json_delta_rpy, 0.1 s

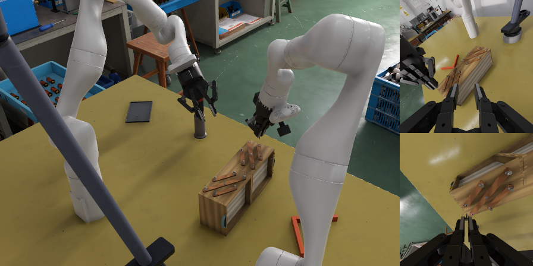R 503 35 194, 12 31 -94, -94 34 -1, 6. L 423 180 240, -30 -78 -54, -73 55 -39, 30. Camera -348 -544 945, 57 56 -60, 68 -73 -4

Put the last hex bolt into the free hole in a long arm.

{"right": {"position": {"x": 0.0, "y": 0.1, "z": 0.0}}, "left": {"position": {"x": 1.8, "y": 11.6, "z": -0.5}, "rotation": {"roll": -0.3, "pitch": -3.3, "yaw": -2.2}}}
